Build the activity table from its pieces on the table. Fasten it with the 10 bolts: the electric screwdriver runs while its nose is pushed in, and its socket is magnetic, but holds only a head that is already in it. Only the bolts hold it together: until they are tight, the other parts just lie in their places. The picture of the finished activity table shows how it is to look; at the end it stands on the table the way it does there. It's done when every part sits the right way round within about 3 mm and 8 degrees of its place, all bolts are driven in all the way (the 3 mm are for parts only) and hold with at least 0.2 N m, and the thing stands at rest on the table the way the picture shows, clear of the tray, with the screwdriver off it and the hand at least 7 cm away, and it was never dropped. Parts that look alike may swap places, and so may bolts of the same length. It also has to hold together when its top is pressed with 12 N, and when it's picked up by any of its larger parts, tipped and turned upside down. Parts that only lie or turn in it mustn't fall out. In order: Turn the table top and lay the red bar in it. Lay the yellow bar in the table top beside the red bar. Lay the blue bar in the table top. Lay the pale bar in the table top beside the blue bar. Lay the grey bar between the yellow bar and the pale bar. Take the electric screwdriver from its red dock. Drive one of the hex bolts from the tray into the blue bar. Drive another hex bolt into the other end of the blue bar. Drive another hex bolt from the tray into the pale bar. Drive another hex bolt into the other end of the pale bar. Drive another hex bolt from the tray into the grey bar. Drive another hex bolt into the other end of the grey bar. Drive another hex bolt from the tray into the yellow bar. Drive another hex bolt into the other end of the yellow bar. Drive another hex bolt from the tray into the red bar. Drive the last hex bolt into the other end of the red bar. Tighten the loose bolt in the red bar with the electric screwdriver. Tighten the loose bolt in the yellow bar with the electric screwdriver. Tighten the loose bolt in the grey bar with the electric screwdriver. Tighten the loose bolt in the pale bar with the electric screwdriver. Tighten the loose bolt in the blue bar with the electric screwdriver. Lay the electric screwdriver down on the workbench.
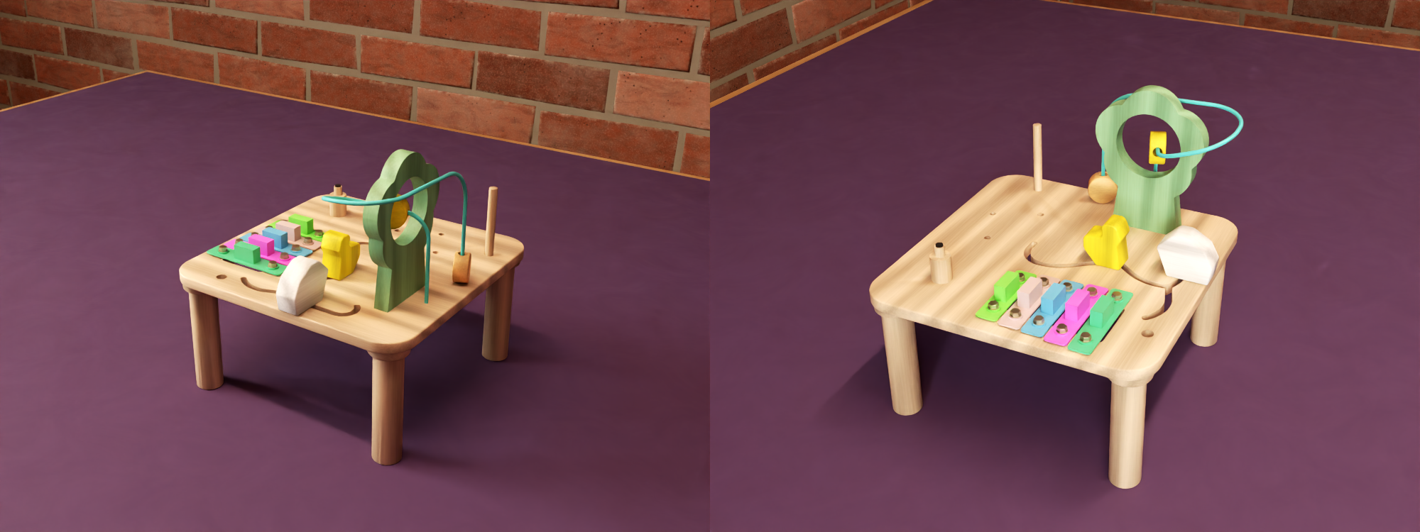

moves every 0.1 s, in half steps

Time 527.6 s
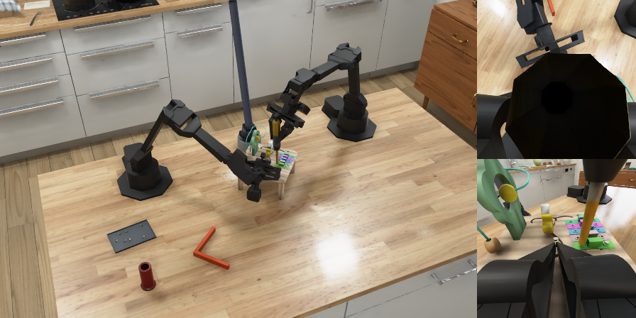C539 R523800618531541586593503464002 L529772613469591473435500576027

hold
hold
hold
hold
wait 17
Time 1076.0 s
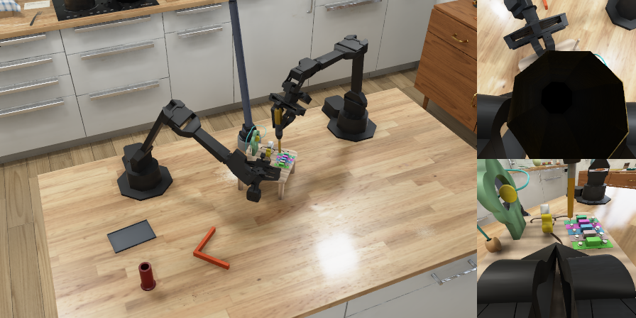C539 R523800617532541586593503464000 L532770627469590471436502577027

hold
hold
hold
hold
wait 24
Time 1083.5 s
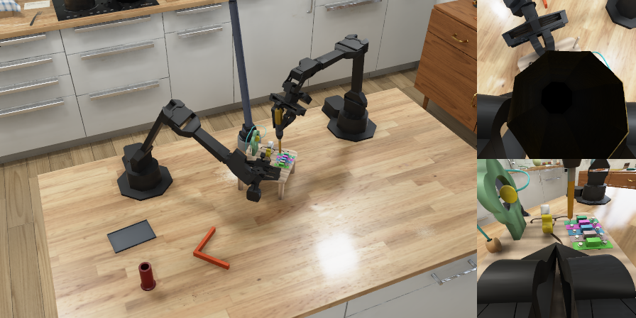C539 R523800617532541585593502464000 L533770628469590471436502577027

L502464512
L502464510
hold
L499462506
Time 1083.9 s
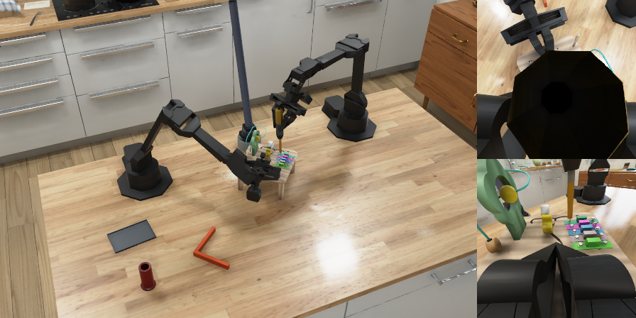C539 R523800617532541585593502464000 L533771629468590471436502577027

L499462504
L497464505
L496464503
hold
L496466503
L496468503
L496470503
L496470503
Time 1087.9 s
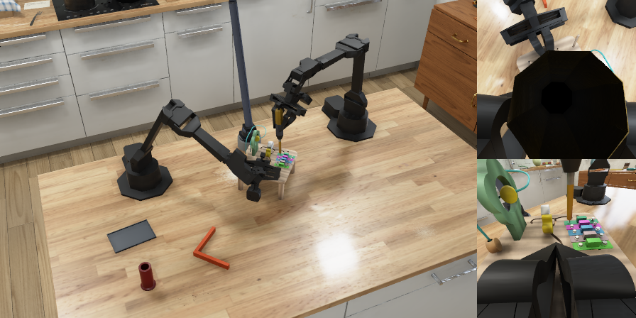C539 R523800617532541585593502464000 L533771629468590470436502577027

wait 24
L498466502
L498464502
L500464500
L501464496
L501464494
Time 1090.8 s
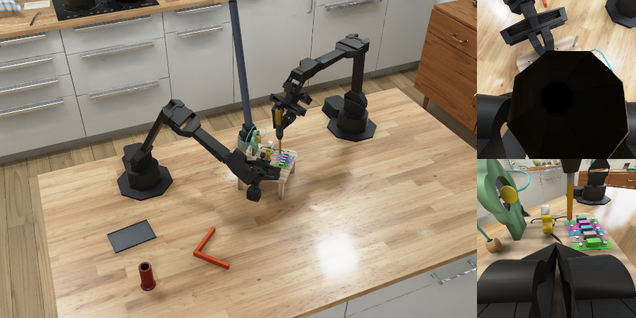C539 R523800617532541585593502464000 L533771629468590471436502577027

L503462493
L503464495
L505464497
L504466499
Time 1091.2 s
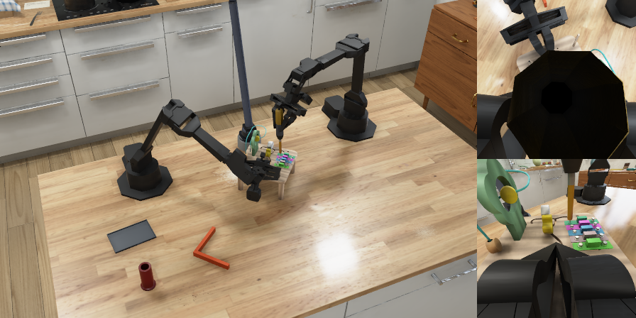C539 R523800617532541585593502464000 L533771629468590471436502577027

L504468499
L504468499
L504468499
L504468497
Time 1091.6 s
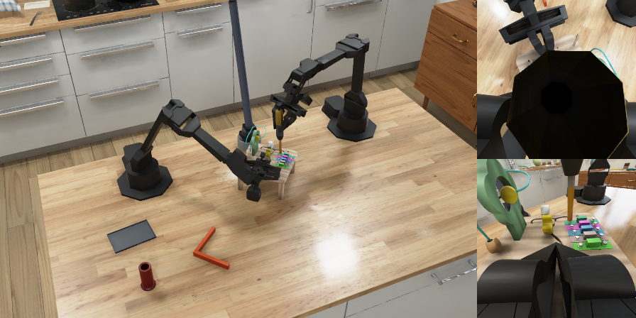C539 R523800617532541585593502464000 L533772629468590471436502577027

hold
L504468497493500508500
hold
hold
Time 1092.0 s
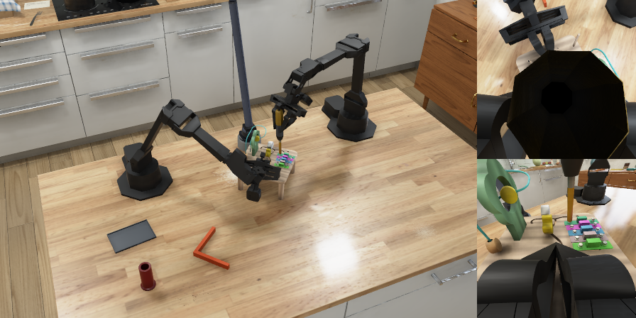C539 R523800617532541585593502464000 L533772629468590471436502577027

hold
hold
hold
hold
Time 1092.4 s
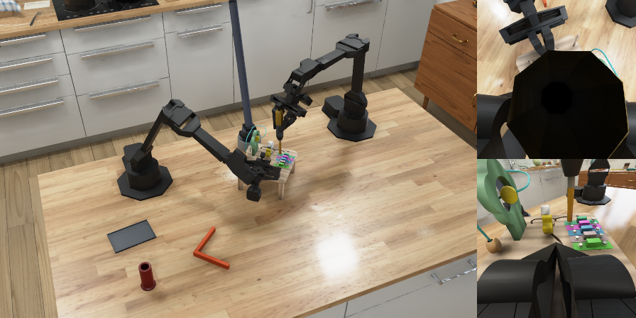C539 R523800617532541585593502464000 L533772629468590471436502577027

hold
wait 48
R503480504 L504470501
R503488504 L507474503
R503494504 L507478505
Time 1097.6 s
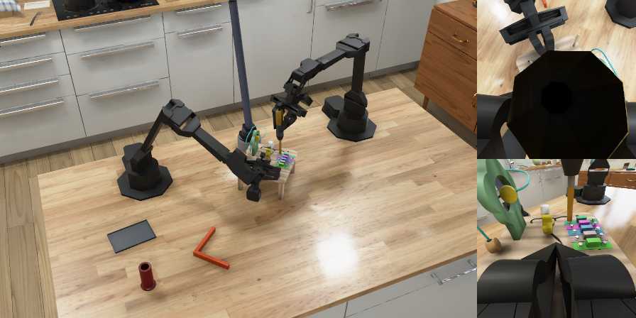C539 R523800617532541585593502464000 L533772629467590470436502577027

R503498505 L508484507
R503500505 L509492506
R503500505 L510500508
R500502502 L510506508
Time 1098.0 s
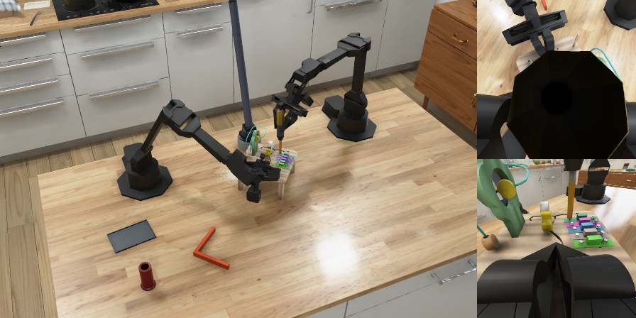C539 R523802617533541585593501464000 L534773630465588468436502577027

R498502498 L510508508
R497504496 L510512508
R495506497 L510516508
R497508495 L508516509
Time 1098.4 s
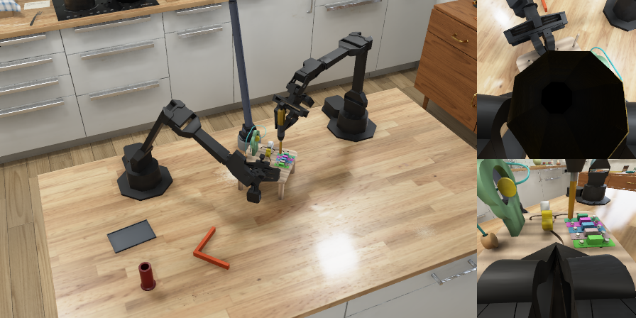C539 R523802617533540585593499464000 L534773630464587467436502577027

hold
L508516507
hold
L507516505
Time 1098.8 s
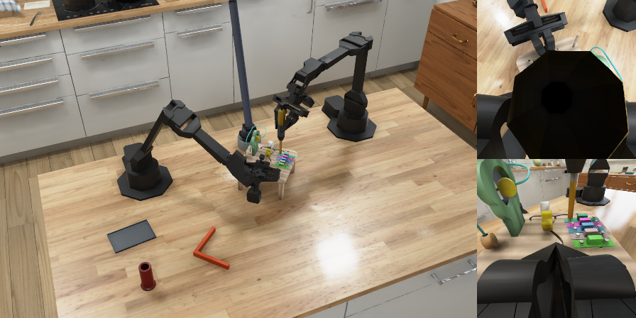C539 R523802617533540585593499464000 L535773631463587467436502577027

hold
hold
hold
hold
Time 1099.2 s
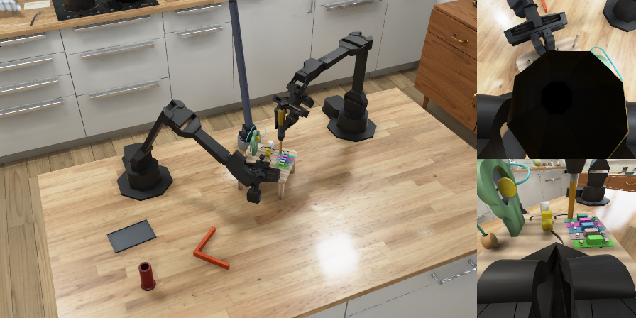C539 R523802617533540585593499464000 L535773631463587467436502577027

L507516505
hold
hold
L507516505
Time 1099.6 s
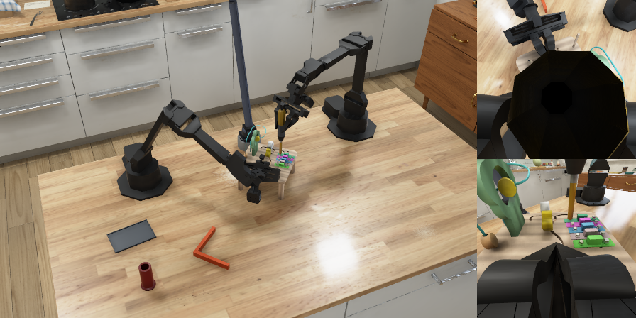C539 R523802617533540585593499464000 L535773631463587467436502577027

hold
hold
hold
hold
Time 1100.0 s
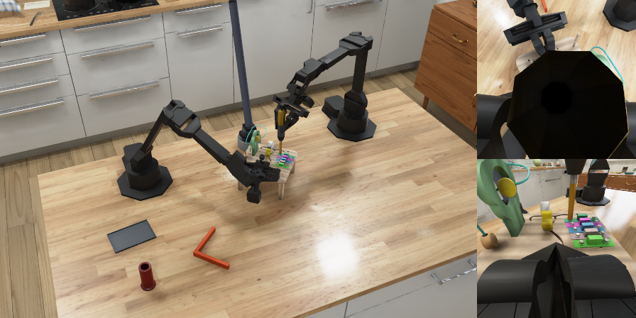C539 R523802617533540585593499464000 L535774631463587467436502577027

hold
L507516505
hold
hold
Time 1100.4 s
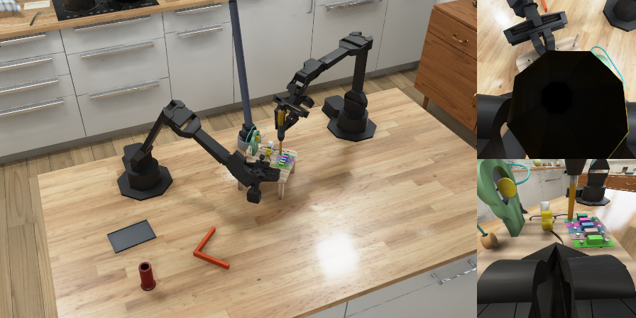C539 R523802617533540585593499464000 L535774631463587467436502577027

hold
hold
hold
hold
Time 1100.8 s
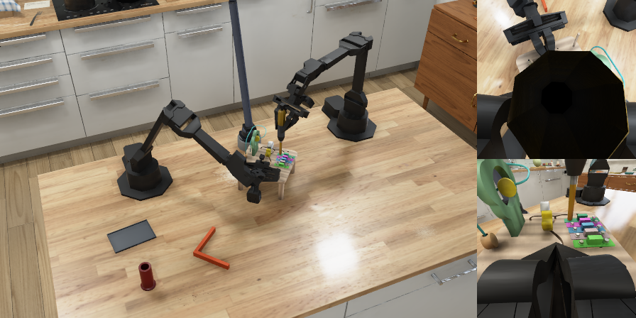C539 R523802617533540585593499464000 L535774631463587467436502577028

hold
hold
hold
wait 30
L503508504
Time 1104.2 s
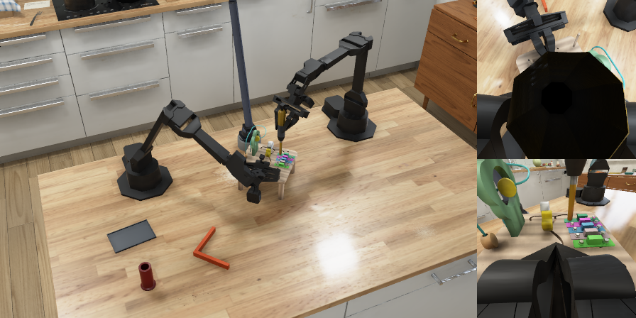C539 R523802617534540585593499464000 L535774631463587467436502576028

L499500496
L494488491
L489476486
L487466484
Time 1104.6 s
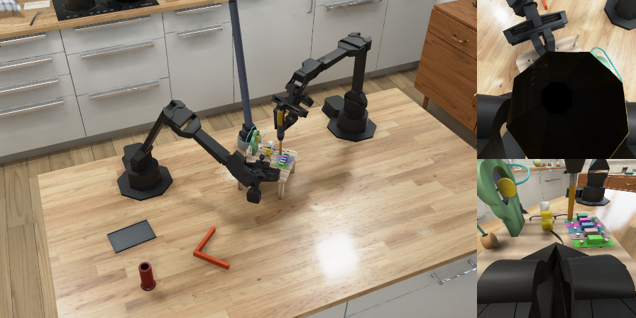C539 R523802617534540585593499464000 L534773630466589469436502577028

L484458483
L487448486
L494440489
L498432492
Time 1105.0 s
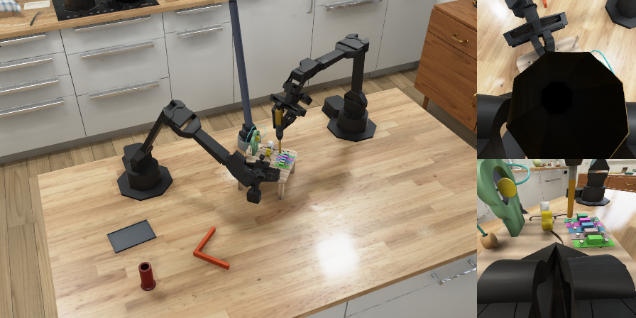C539 R523802617534540586593499464000 L533771629468590471436502577027

L503442495
L507446494
L515448495
L521448494
